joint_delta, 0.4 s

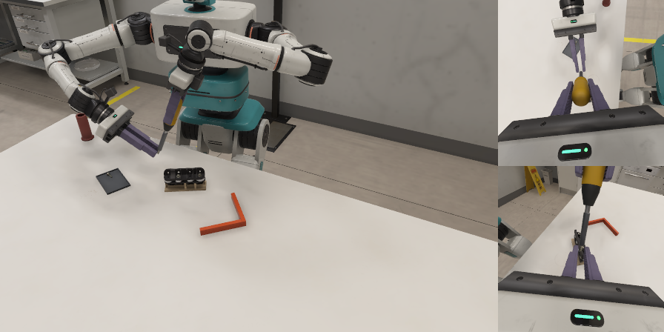R joints 75 54 -90 108 -55 43 -61, 420 -35 129, -3 82 -57, 100 4 0, 15. L joints 94 38 -73 108 -74 83 -14, 417 42 261, 2 -42 -91, -100 -6 1, 36. Torso joints 314. Base. Camera 1291 561 799, -77 -25 -59, -30 95 -2

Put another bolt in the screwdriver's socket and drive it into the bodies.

R502511506503507510496500 L506501500489509520487464 B500500500
